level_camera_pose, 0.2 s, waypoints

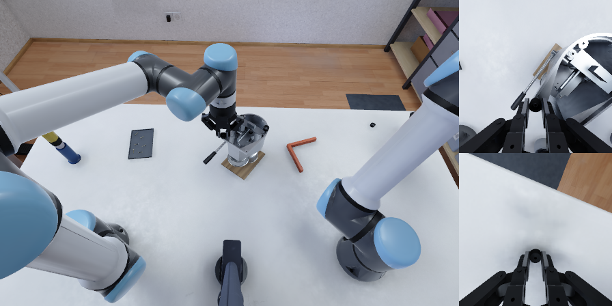R 779 820 614, -1 100 -1, 31 -1 -95, 18. L -21 628 480, 0 100 1, 100 0 -4, 20. Camera 850, 0 85 53, 100 0 0
R695705404499600499531499405018 L495657370500600501600500496020

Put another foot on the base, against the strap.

R694701403499600499532499405010 L495657370500600501600500496034
